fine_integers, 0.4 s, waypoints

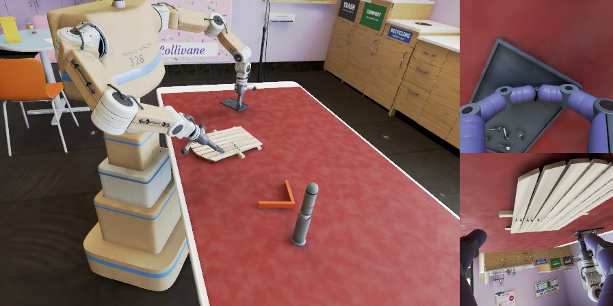R 392 -57 107, 24 72 -65, -87 45 18, 110, tips 0 -64 146, 0 63 147. L 383 520 4, 0 0 -100, 9 -100 0, 1, tips 0 9 130, 0 -9 131. Base. Camera 693 -1058 758, -18 81 -56, 97 25 6
39197,-5707,10651,-11579,21023,7552,10991,0,-6363,14612,0,6288,14663,38316,51976,384,-31351,-1420,29,131,0,935,12979,0,-855,13051,0,0,0

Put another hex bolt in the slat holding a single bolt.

39197,-5719,10656,-11584,20983,7533,10995,0,-6403,14594,0,6260,14652,38346,51997,2141,-31349,-1421,7,0,0,530,12771,0,-164,12753,-12,2,-2
